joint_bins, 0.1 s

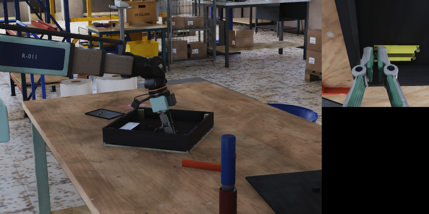R joints -19 78 96 96 -13 -69 62, 700 180 56, 21 -14 -97, 62 78 3, 6. Torso joints 685. Base. Camera 16 -1396 583, 37 90 -25, 92 -39 -2

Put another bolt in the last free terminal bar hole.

128 128 128 128 128 128 128 0 128 128 128 128
